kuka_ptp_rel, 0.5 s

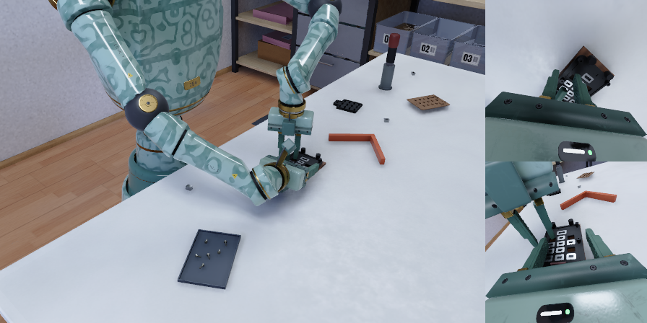R joints 52 8 -70 38 -61 73 -134, 487 51 796, -12 96 -26, 99 13 0, 72. L joints 77 22 -103 93 -135 84 171, 432 75 793, 0 0 -100, 88 48 0, 28. Torso joints 336. Base. Camera 1016 -773 1446, -55 62 -55, 75 66 0

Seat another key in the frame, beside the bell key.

R: PTP_REL {A1 0.12, A2 -0.88, A3 -0.02, A4 -2.03, A5 0.03, A6 0.95, A7 -1.31}
L: PTP_REL {A1 -0.33, A2 -0.23, A3 -0.05, A4 -0.36, A5 -0.17, A6 -0.22, A7 0.09}
